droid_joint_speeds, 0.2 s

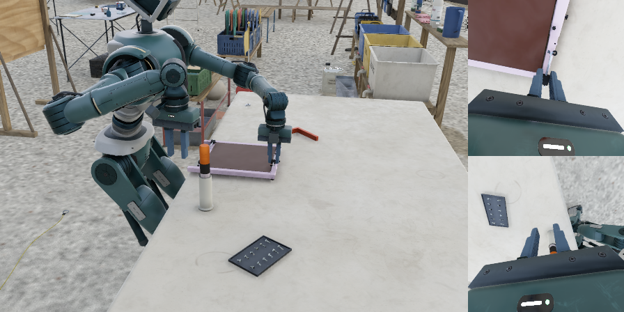R joints 111 105 -89 117 -85 111 -67, 270 -490 251, 0 0 -100, -98 18 0, 29. L joints 74 -4 -84 62 -107 89 155, 488 -80 66, 0 0 -100, 100 -1 0, 14. Torso joints 355. Base. Camera 601 -1562 738, -15 90 -41, 99 17 1

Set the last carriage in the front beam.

[0.00, 0.00, 0.00, 0.00, 0.00, 0.00, 0.00, 0.74, -0.05, 0.06, -0.03, 0.03, -0.03, -0.05, -0.02, 1.00, 0.000, 0.000, 0.000, 0.00]
